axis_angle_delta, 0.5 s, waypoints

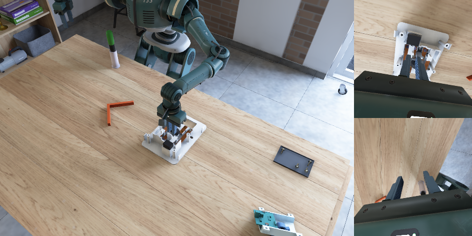R 329 -310 266, -1 0 -100, -90 -43 0, 52. L 508 471 119, 1 1 -100, -1 -100 -1, 13. Base. Camera 1103 913 1027, -55 -38 -75, -57 82 0

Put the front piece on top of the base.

right position: 0.0 0.0 0.0; rotation: 0.25 -0.57 -0.78 0.2
left position: -12.2 -11.1 10.0; rotation: -0.29 0.95 -0.08 0.3
base: 0.0 0.0 0.0
